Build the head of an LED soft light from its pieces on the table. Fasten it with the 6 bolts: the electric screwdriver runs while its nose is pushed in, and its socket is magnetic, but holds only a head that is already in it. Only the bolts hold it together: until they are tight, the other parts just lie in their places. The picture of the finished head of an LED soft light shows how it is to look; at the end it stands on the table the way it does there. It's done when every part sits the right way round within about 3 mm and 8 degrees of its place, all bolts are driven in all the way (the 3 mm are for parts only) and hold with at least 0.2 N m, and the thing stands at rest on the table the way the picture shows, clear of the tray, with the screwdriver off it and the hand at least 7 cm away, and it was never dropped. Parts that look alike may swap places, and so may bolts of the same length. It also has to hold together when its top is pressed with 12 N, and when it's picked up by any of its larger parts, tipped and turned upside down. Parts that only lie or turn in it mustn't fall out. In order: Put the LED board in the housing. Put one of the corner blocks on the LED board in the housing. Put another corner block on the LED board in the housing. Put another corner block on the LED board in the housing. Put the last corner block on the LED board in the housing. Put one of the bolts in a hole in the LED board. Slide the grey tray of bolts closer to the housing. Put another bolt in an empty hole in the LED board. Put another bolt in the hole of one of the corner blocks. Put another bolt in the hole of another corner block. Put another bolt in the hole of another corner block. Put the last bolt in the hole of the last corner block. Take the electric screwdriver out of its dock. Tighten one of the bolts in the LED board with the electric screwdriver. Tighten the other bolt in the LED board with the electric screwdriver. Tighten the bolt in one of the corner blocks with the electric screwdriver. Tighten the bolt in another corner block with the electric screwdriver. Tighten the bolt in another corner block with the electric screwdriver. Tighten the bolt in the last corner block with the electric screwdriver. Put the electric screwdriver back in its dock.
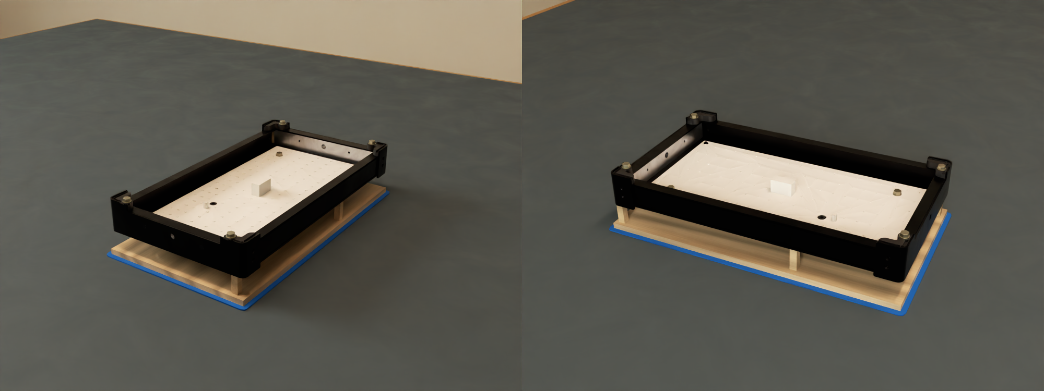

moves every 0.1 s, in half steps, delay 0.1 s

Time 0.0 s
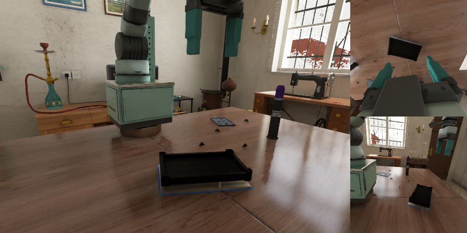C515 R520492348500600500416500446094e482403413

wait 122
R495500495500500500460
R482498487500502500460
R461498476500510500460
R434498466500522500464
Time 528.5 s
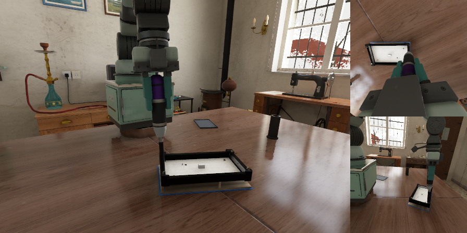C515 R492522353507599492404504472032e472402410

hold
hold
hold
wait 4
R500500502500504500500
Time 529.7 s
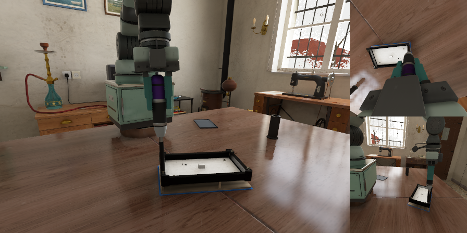C515 R492522354506599491401505485032e473402410

R504500503500534500500
R504500503502530500500
R502500502502518500500
R500500500500506500500
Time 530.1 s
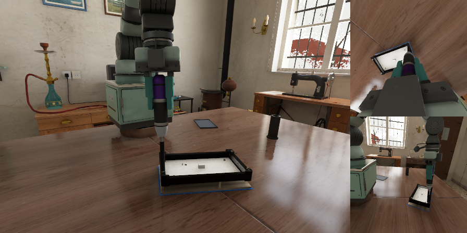C515 R493522354504599490400505508032e477402412

R500500500
hold
hold
hold
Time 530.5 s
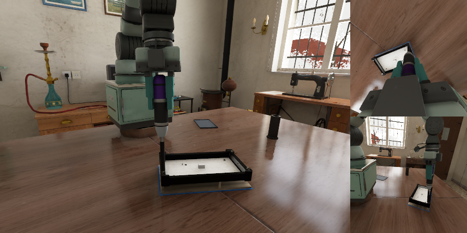C515 R493522354504599490400505509032e477402412

hold
hold
hold
hold
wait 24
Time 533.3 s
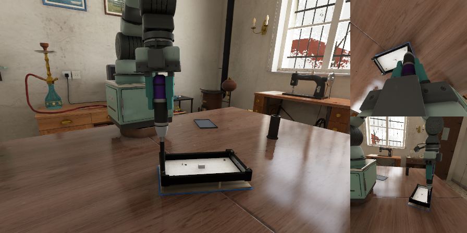C515 R493522354504599490400505509032e477402412

hold
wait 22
R498500502
hold
hold
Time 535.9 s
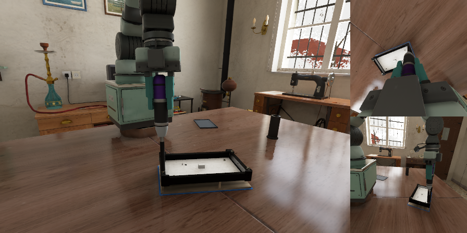C515 R493522354504599490400505508032e477402412

hold
hold
hold
hold
